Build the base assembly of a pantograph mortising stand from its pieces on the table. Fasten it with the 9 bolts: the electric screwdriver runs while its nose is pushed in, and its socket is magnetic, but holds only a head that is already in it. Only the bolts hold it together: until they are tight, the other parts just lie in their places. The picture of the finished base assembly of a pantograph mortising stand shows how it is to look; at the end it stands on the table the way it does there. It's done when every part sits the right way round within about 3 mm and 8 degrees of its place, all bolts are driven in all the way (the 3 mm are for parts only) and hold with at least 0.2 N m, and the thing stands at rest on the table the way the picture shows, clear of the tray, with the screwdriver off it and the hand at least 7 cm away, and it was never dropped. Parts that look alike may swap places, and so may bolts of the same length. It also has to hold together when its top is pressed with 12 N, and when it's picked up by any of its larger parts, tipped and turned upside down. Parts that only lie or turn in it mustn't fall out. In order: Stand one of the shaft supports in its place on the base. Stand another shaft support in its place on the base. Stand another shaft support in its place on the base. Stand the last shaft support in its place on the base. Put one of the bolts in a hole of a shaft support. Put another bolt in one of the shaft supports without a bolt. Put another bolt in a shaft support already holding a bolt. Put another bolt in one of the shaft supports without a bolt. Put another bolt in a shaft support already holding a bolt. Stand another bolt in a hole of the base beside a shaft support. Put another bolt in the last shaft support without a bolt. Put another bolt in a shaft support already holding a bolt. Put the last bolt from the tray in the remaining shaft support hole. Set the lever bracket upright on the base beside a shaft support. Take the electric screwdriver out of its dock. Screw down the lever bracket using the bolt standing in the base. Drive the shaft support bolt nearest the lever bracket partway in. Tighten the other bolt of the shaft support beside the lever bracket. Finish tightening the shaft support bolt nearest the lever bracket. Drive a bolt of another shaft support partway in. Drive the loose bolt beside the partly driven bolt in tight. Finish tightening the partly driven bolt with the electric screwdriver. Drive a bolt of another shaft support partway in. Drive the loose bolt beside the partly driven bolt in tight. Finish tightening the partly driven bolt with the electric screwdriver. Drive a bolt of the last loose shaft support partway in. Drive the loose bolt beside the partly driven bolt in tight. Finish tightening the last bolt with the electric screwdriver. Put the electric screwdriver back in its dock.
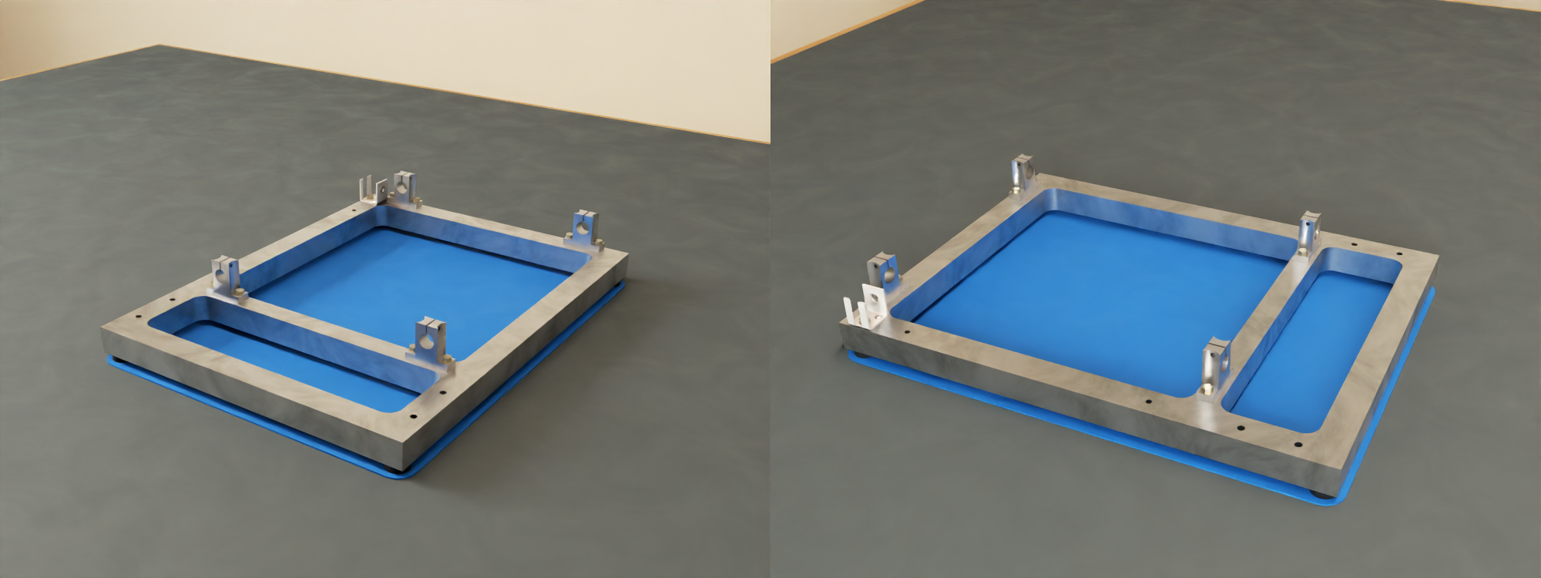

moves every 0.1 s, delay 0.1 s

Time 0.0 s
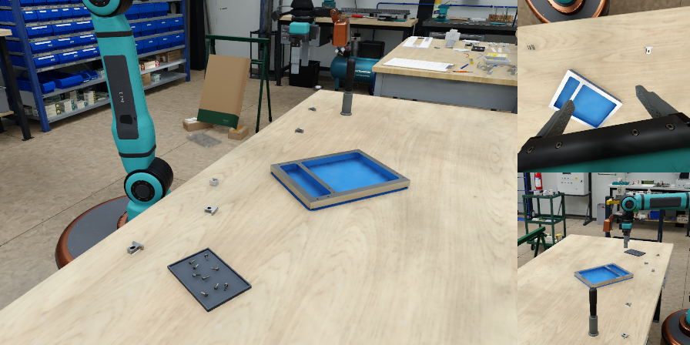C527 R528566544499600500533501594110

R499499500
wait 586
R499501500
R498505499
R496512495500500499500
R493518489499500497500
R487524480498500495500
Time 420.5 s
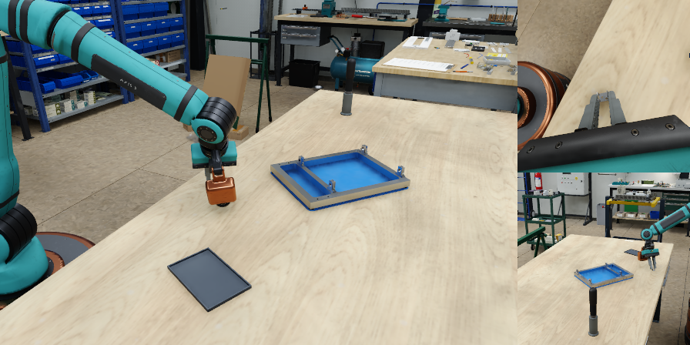C527 R467630491490587547598501519018

R499501500
hold
R499501500
hold
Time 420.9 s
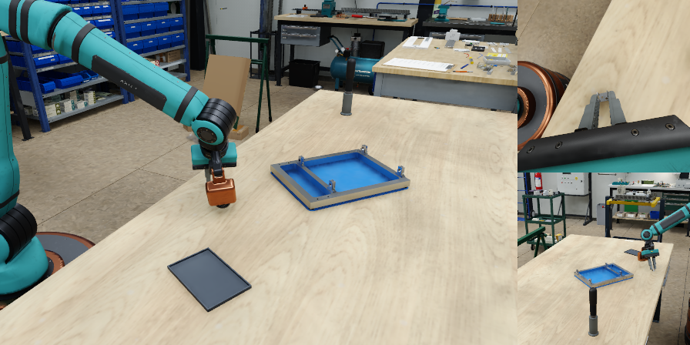C527 R467630491490587547598501519018

R498501499
R498501499
hold
R499501500
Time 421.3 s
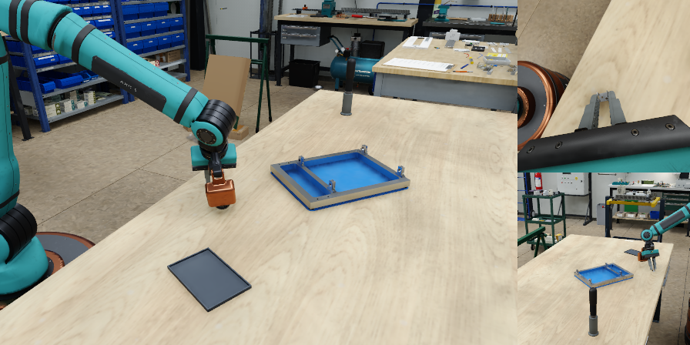C527 R466631491490587547598501519018

hold
hold
R499499500
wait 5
R499499500500500499515
R499499500500500499507
hold
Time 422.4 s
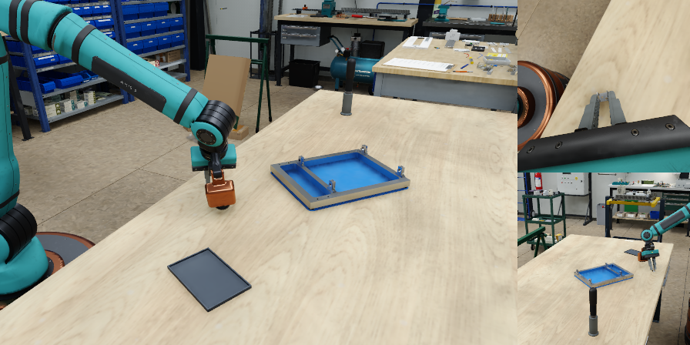C527 R466631491490587547598501519022

hold
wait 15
R499497500
R499492500
R499486500
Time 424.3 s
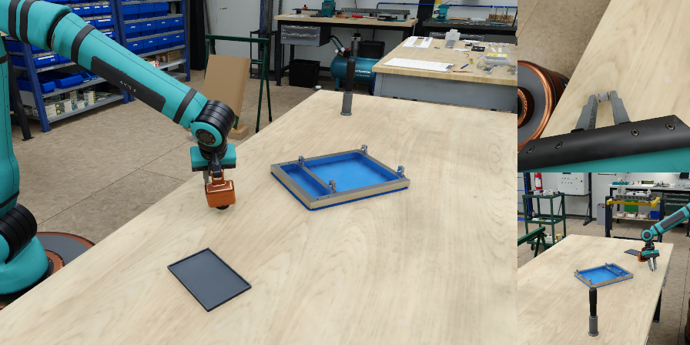C527 R466631491491588547598500519025

R499478500500499500500
R499475500499496500500
R500478500497491500500
R500483500496486499505
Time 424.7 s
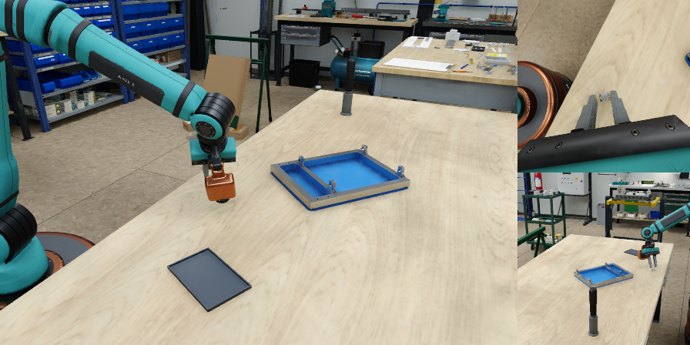C527 R466625491490588547598500521025

R500488500494481498500
R499491499494478497497
R499493500493476497500
R498495500493476497500
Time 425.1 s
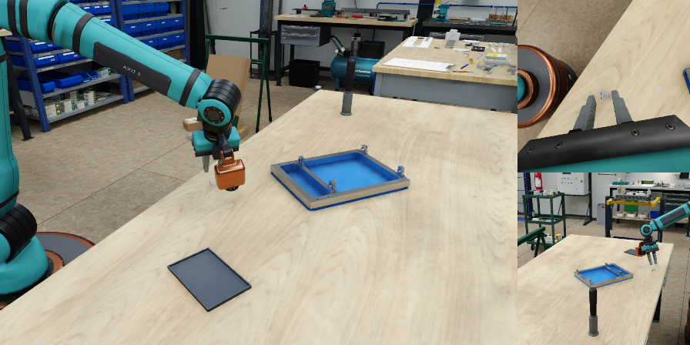C527 R467621491483591538591500541027

R499496500493476496500
R499496500494476495500
R499497499494476495500
R499498499494476495500
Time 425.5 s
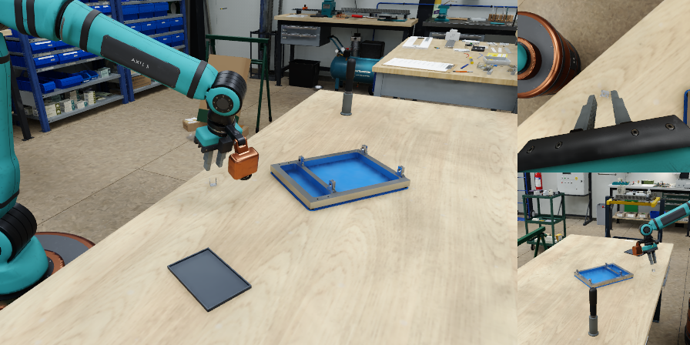C527 R467620491478594526577500564027

R499498499494477494500
R499499500495477494500
R499499499496477493500
R499500500496476493500
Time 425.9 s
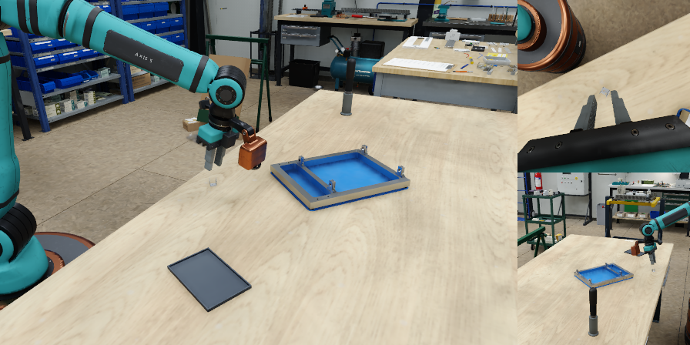C527 R467620491479597514557501582027

R499500500496476493500
R498499500497476493500
R498499500497476493500
R498499499498476493500
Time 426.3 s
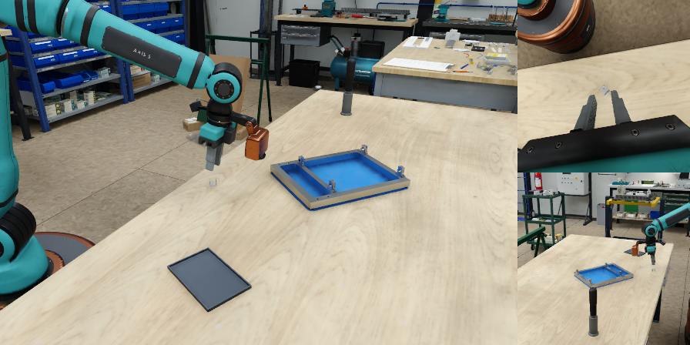C527 R467620491483598506536501593027

R499499499499476492500
R499500499499476492500
R499499500500477492500
R499499500500479493500
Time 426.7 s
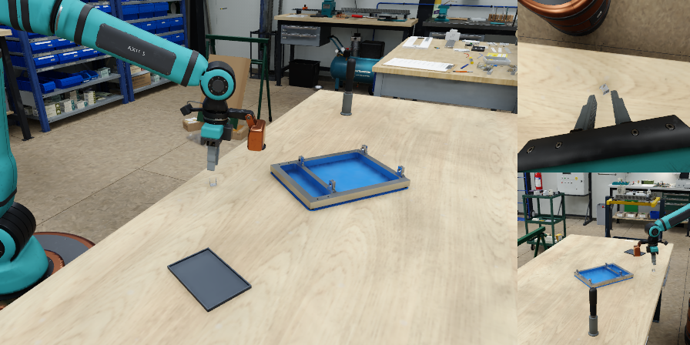C527 R467620491490600500510500600027

R499499500500482494500
R499499500500486495500
R499498500501490496500
R499498500501493498500
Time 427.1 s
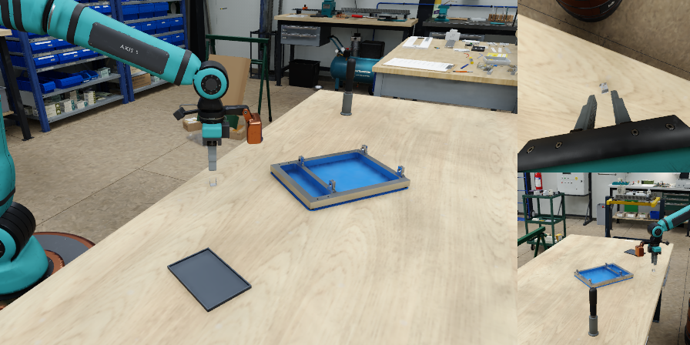C527 R467621491497600499488501599027

hold
hold
hold
hold
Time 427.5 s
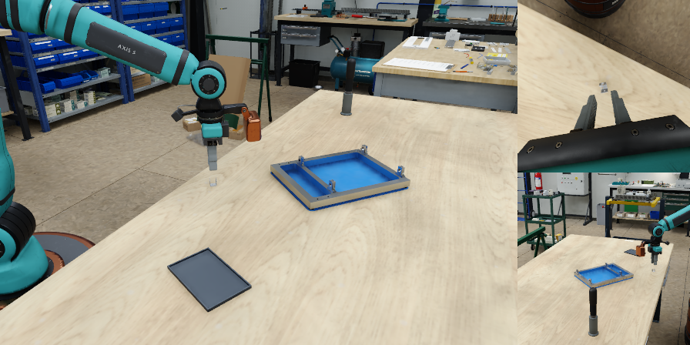C527 R467620491499600499482500598027

hold
R499498499500500499500
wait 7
R499501500
R499505500500500499500
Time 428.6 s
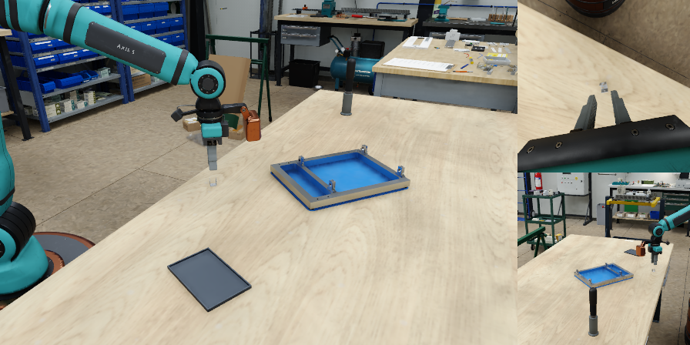C527 R467620491500600499481501598027

R498511500
R498515500
R498519500
R498521500
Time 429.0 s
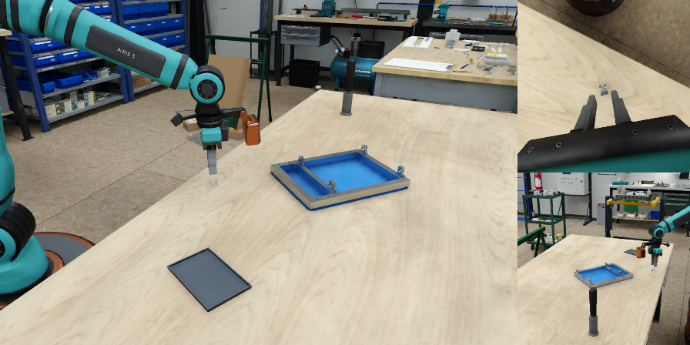C527 R466625491500600499481501598027

R499519499
R499514499
R499509499
R499506499
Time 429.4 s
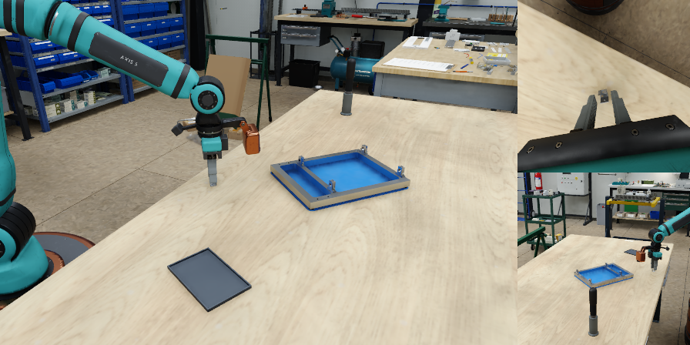C527 R466631491500600499481501598027

R499504499
R499503499
R499502499
hold
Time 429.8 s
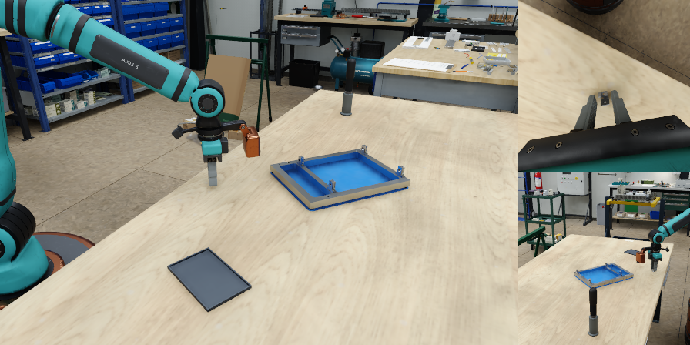C527 R466632491500600499481501598027

hold
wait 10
R499499500500500499473
hold
hold
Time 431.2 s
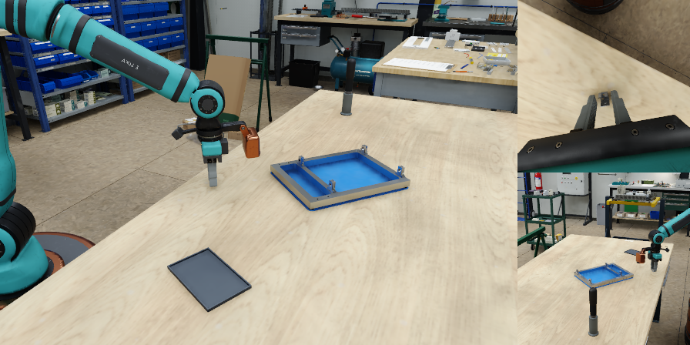C527 R466632491501600499481501598023

hold
R499498499
R499494500
R500488500
R505481503500502500500
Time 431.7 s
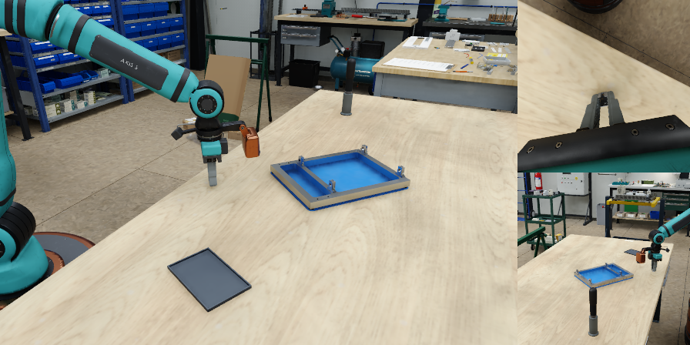C527 R466632491501600499481501598015

R512475505500505500500
R525473510500510501500
R538473515501514500500
R550476520501518500500
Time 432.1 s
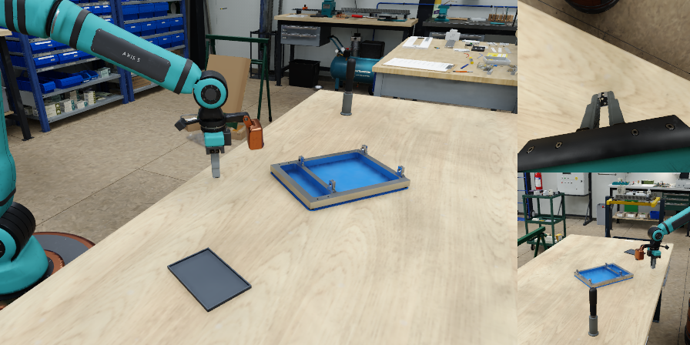C527 R470626492501600499486501599015

R558480523500520500500
R561483526500522500500
R562485527500523500500
R562487527500523500500
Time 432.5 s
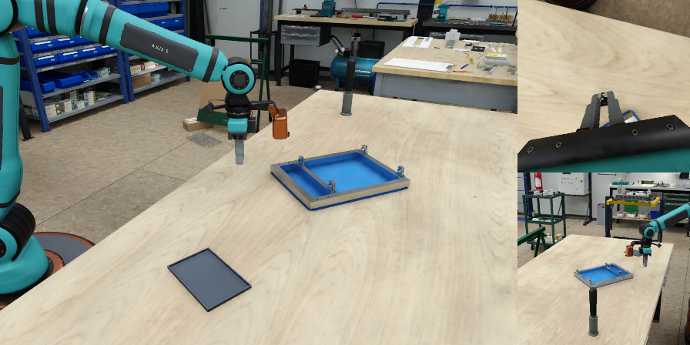C527 R487619499500600499508501600015

R562489527500523500500
R562492528500523500500
R564494529500523499500
R564496528500523499500
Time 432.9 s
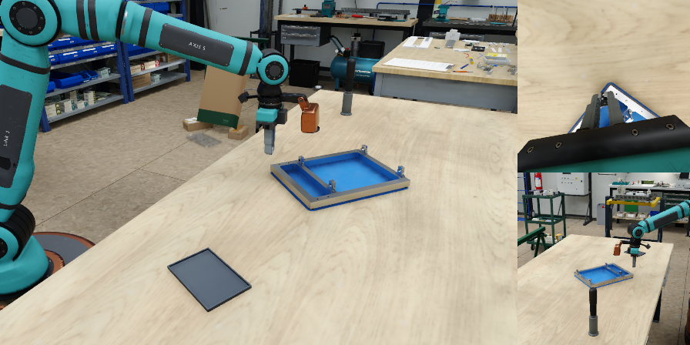C527 R511615509499600499536501593015

R565497527500523499500
R564498528501523500500
R562498528501523500500
R562499528500523500500
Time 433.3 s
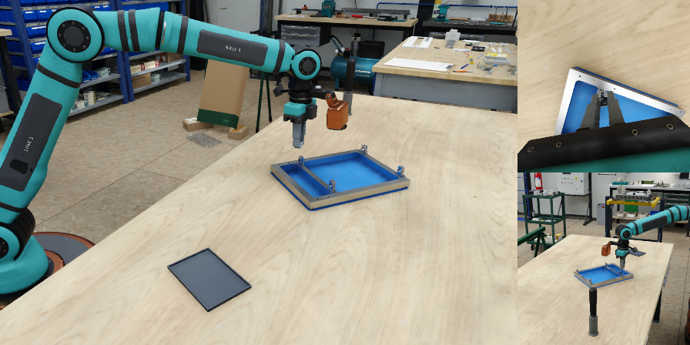C527 R529615517500600499557501582015

R563500527500523499500
R564502527500523499500
R564505527500523499500
R560507527500522500500
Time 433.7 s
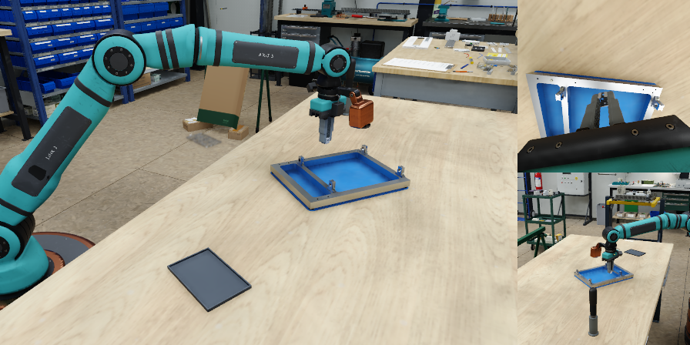C527 R550615526499600499576501565015

R555509526500520500500
R546512521501516500500
R535517515501512500500
R522519508501508500500
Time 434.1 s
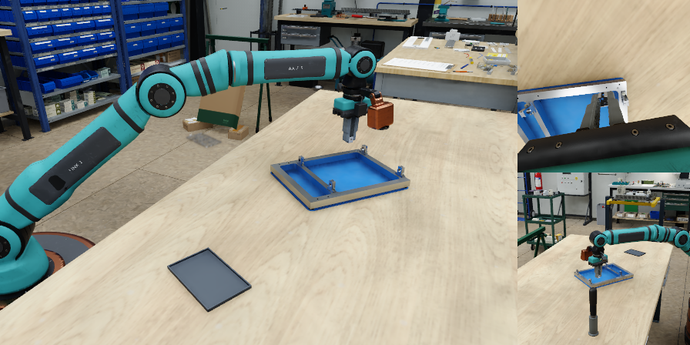C527 R571619536499600499590501544015

R510517503
R503511501
hold
hold
